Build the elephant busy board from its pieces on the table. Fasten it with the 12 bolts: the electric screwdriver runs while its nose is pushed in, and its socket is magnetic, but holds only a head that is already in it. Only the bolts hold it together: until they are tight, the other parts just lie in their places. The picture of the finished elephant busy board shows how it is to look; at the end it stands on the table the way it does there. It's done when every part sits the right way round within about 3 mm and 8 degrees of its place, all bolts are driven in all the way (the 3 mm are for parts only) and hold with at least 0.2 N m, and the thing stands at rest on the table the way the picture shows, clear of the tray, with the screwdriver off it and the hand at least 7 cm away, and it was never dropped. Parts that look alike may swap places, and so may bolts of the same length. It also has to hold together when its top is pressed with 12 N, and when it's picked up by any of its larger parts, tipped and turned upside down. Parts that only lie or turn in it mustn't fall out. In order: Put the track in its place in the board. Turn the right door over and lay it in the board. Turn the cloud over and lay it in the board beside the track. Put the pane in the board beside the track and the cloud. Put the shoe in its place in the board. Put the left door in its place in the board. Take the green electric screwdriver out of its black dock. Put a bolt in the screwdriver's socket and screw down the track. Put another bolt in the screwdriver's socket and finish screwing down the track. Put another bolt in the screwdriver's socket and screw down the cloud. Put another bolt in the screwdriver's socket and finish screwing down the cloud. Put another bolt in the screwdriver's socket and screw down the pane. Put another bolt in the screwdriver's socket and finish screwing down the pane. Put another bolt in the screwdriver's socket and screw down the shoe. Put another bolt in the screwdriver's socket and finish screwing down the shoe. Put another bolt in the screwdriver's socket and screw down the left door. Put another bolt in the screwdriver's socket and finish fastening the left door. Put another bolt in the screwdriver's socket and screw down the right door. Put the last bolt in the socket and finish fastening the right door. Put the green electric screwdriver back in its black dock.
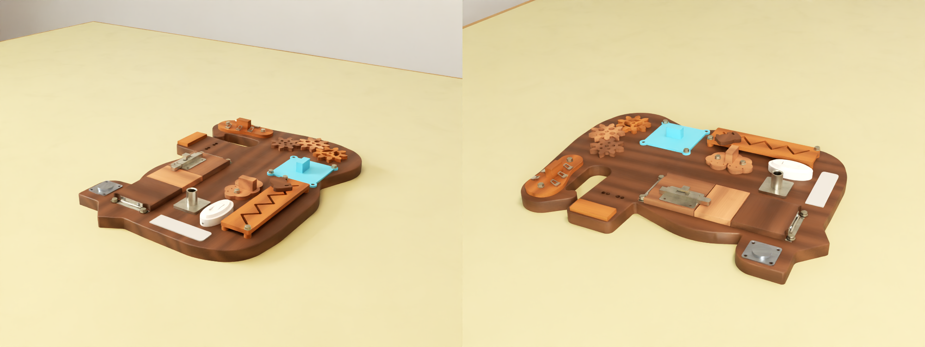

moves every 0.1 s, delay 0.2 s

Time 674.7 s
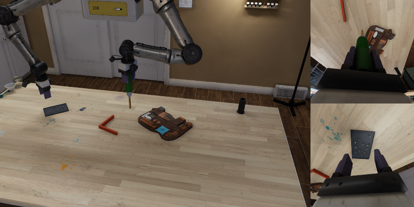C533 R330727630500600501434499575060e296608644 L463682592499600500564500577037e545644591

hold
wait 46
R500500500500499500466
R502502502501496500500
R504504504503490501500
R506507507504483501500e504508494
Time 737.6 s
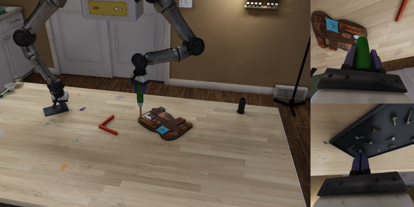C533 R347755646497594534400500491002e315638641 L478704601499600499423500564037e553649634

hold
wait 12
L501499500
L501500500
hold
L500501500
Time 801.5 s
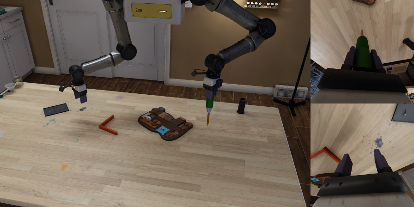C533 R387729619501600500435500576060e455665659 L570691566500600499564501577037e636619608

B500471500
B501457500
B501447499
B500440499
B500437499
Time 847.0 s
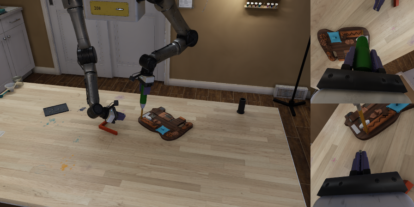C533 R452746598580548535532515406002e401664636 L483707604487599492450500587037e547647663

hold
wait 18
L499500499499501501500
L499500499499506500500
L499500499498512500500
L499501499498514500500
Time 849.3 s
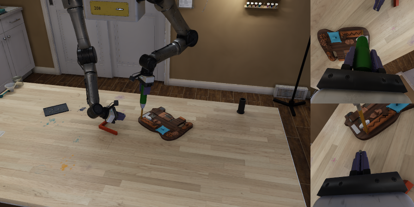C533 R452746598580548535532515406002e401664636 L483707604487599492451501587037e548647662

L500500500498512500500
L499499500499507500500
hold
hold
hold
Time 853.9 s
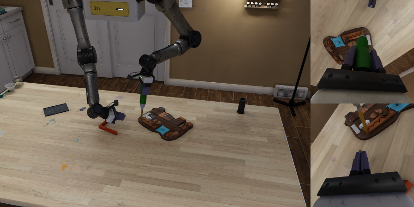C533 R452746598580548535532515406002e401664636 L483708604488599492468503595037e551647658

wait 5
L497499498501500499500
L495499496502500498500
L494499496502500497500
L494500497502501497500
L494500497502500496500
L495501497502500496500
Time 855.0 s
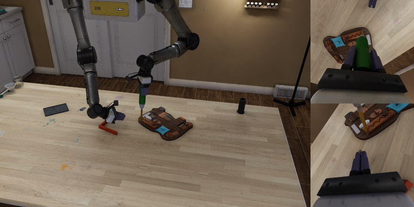C533 R452746598580548535532515406002e401664636 L480708602493600496469502595037e547650655

L495501497502500497500
L495500498502500497500
hold
hold
hold
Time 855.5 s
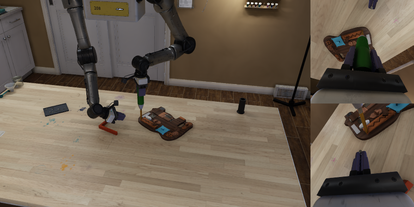C533 R452746597580548535532515406002e401664636 L478707601499600499469500595037e542654653

hold
hold
hold
hold
hold
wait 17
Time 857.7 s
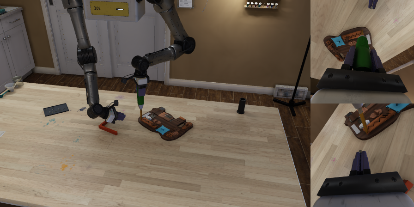C533 R452746598580548535532515406002e401664636 L478707601499600499469501595037e542654653

hold
hold
hold
hold
hold
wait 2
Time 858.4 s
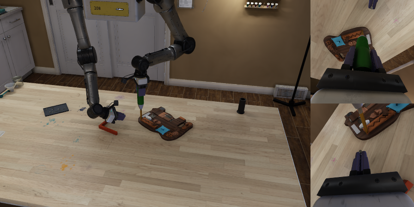C533 R452746598580548535532515406002e401664636 L478707601499600499469501595037e542654653

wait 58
L500501500
L500502500
L500503500
L500503500
L500503500
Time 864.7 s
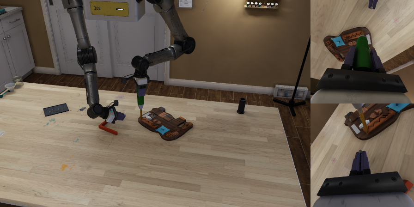C533 R452746598580548535532515406002e401664636 L478708601498600499469500595037e542654653

hold
hold
hold
hold
hold
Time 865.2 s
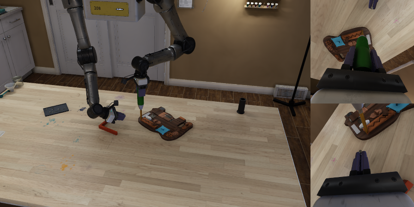C533 R452746598580548535532515406002e401664636 L478708601498600499468500595037e542654653

hold
hold
hold
hold
hold
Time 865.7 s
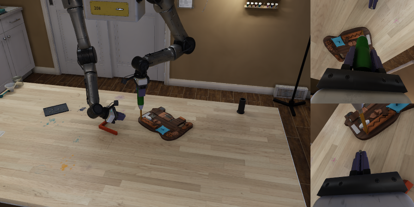C533 R452746598580548535532515406002e401664636 L478708601498600499469500595037e542654653

hold
hold
hold
hold
hold
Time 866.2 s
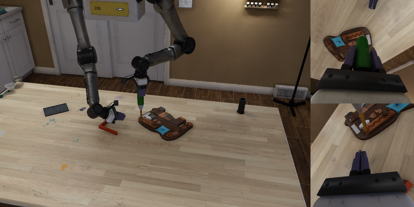C533 R452746598580548535532515406002e401664636 L478708601498600499469500595037e542654653

hold
hold
hold
hold
hold
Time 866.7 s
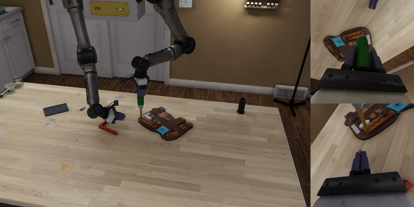C533 R452746598580548535532515406002e401664636 L478708601498600499469500595037e542654653

hold
hold
hold
hold
hold
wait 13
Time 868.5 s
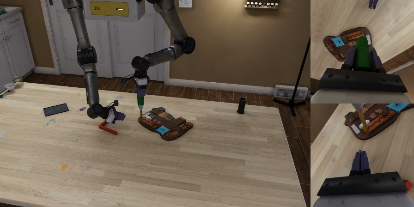C533 R452746598580548535532515406002e401664636 L478708601498600499469500595037e542654653

hold
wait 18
L500501500
L500498500
L494498500500500496500
L484501500500500490500
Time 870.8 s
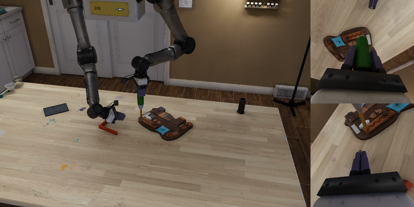C533 R452746598580548535532515406002e401664636 L478708601498600499469500595037e542654653

L477502499501500485500
L477503498501500485500
L479504499501500486500
L479506500500500486500
L479507500501500486500
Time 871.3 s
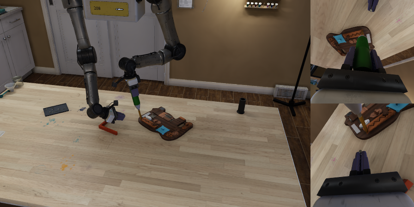C533 R452746598580548535532515406002e401664636 L467709600523597500469507595037e524662647

L479507498501500486500
L485504499501500489500e470505494
L494499500e483501504
L499494501e490499513
L499491500e487498517
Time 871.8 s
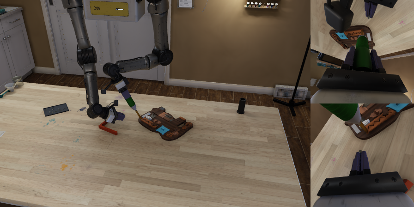C533 R452746598580548535532515406002e401664636 L459711600543590501472512595037e509666643

L497486499501502501500e485497520
L498481499502506503500e486496521
L501479499504511505500e493497517
L500478499506517508500e500497511
L499479498507523510500e503497511
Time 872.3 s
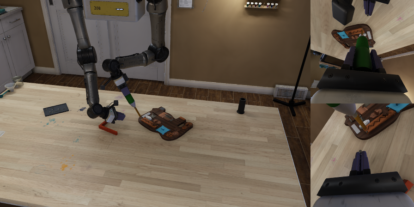C533 R452746598580548535532515406002e401664636 L458703600538592501479508598037e503665653

L499481498508528513500e508498507
L499483499508531514500
L500483497506532514500
L498484497504531513500
L497486498503528512500
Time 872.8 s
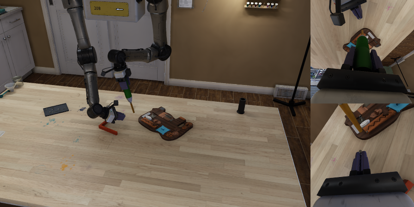C533 R452746598580548535532515406002e401665636 L458694599516599500529496595037e510664653

L495489498502523510500e515499488
L494493497501517507500
L493497497501510504500
L493500497500504502500
L495500498500501501500
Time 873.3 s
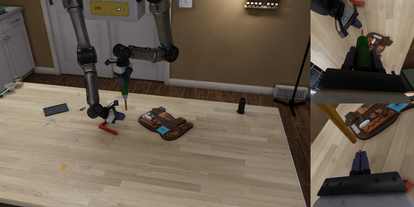C533 R452746598580548535532515406002e401664636 L455689598500600500563500578037e518664647

hold
hold
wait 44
L500500499
L500502499
L501505499
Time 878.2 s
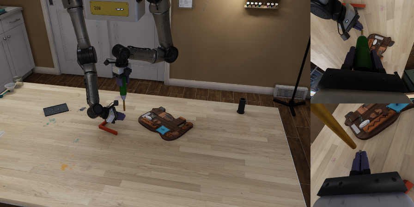C533 R452746598580548535532515406002e401664636 L454690598499600500563501577037e517664646

L501506500
L501506500
L500505500
L500504500
R500499500 L500504500
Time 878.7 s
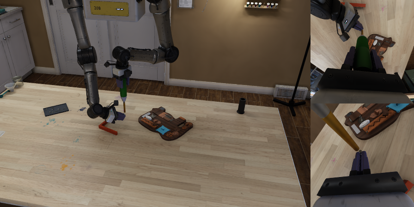C533 R452746598580548535532515406002e401664636 L454693597499600500563501577037e518664646

L500503499
hold
L500500498
L500500497
hold
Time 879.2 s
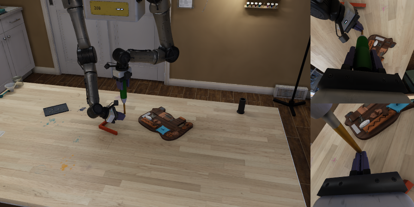C533 R452746598580548535532515406002e401664636 L454695597499600500563501577037e518664646

L500499497
R500499500500500500500 L500500498499489500500
L500500499499472500500
L500501501499461500500e474497534
L500501501499458500500
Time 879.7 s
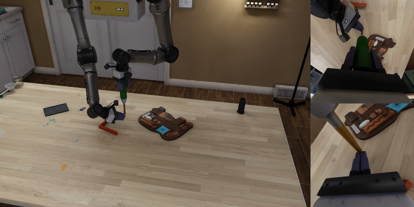C533 R452746597580549535532515406002e401664636 L454695596499600501554500584037e515664649

L500501500499457500500
L500500500499457500500
L500499500498458500500e464488530
L500499500498458499500e466487527
L500499500499457500500e477491516
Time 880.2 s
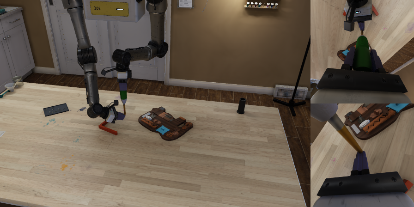C533 R452745597580549535532515406000e401665636 L454695596499600500480499598037e497660666

L500500500499457500500e493497506
L500499500499469500500e503500502
L501499500499486500500
L500499499
hold
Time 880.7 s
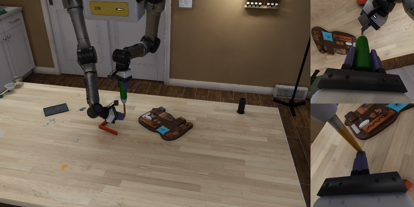C533 R452745598580549535532515406000e401664636 L455695597499600500423499564037e491658670

L500499499499500500500
hold
hold
hold
R500500500
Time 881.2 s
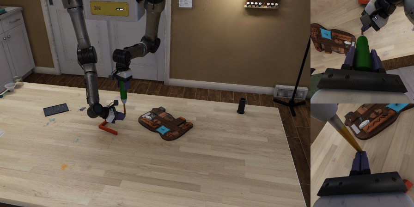C533 R452745598580549535532515406002e401664636 L455695597499600500423499564037e491658670

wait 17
R500501500500500500514
R500501500500500500508
L500499499
hold
hold
hold
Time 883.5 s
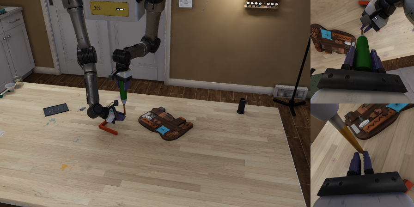C533 R452746598580549535532515406012e401664636 L455696597499600498423500564037e492658670

L500498500
L500495500
L500493500
L499491500
L499489500
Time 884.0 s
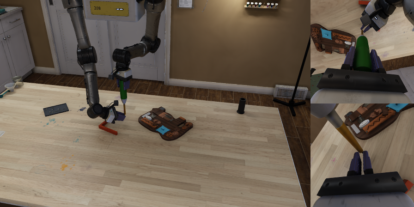C533 R452746598580549535532515406009e401664636 L455694597499600499423500564037e491658670

L500488500
L500490499
hold
hold
L500498500
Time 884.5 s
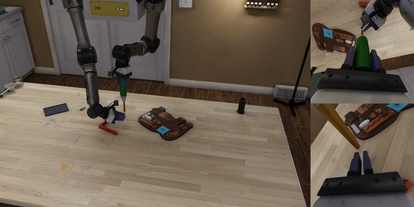C533 R452746598580549535532515406009e401664636 L454690597499600499423500564037e490658670

hold
hold
L500499500
hold
hold
hold
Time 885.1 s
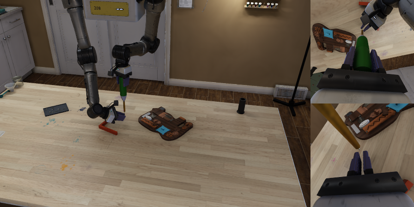C533 R452746598580549535532515406009e401664636 L454690597499600499423500564037e490658670

hold
hold
hold
hold
hold
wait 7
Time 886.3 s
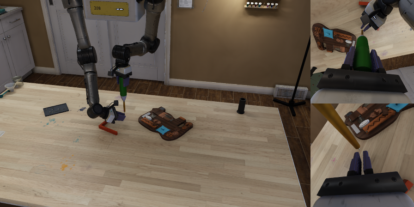C533 R452746598580549535532515406009e401664636 L455690597499600499423500564037e490658670

hold
hold
hold
hold
hold
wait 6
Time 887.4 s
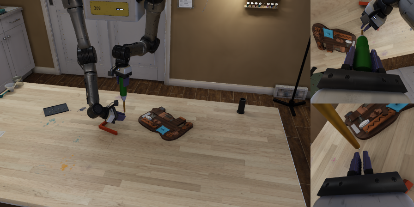C533 R452746598580549535532515406009e401664636 L455690597499600499423500564037e490658670

hold
hold
hold
hold
hold
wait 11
